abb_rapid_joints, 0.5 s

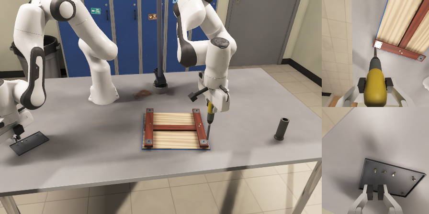R joints -47 28 2 128 -2 25 -100, 444 -740 810, 0 1 -100, -83 55 0, 8. L joints 95 39 -79 116 43 63 -84, 581 123 1002, -1 3 -100, -99 -17 0, 34. Camera 1417 -241 1576, -82 15 -55, 16 99 2
T_ROB_R: MoveAbsJ [-47.2,28.0,2.4,127.8,-1.9,24.9,-100.5], vmax, fine, tool0;
T_ROB_R: g_MoveTo 8.2;
T_ROB_L: MoveAbsJ [95.4,39.4,-79.4,116.4,42.7,63.2,-84.0], vmax, fine, tool0;
T_ROB_L: g_MoveTo 34.0;

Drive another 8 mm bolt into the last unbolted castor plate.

T_ROB_R: MoveAbsJ [-47.2,29.5,2.3,127.4,-2.2,23.2,-100.8], vmax, fine, tool0;
T_ROB_R: g_MoveTo 9.1;
T_ROB_L: MoveAbsJ [95.5,39.4,-79.4,116.4,42.6,63.4,-83.9], vmax, fine, tool0;
T_ROB_L: g_MoveTo 0.3;
